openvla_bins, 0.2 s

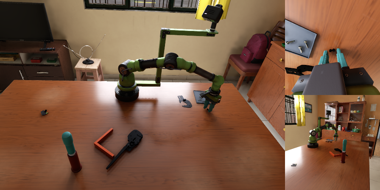R 432 88 1198, -5 79 61, 55 53 -65, 29. Camera 797, 5 -79 -61

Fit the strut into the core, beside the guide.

128 130 130 128 128 128 79
